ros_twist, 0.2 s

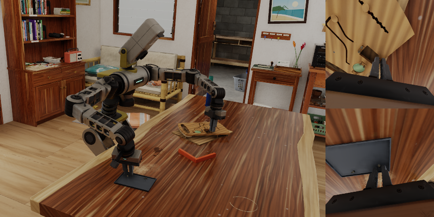R 350 -511 18, -7 32 -94, -98 -21 1, 12. L 550 73 53, -3 -7 -100, 93 -37 0, 6. Base. Camera 888 -1469 669, -37 88 -31, 91 41 6

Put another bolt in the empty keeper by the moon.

right_twist: {linear: {x: -0.007, y: 0.009, z: -0.010}, angular: {x: 0.00, y: 0.00, z: 0.00}}
right_gripper: {position: 0.012}
left_twist: {linear: {x: 0.000, y: 0.000, z: 0.000}, angular: {x: 0.00, y: 0.00, z: 0.00}}
left_gripper: {position: 0.000}
cmd_vel: {linear: {x: 0.000, y: 0.000}, angular: {z: 0.00}}
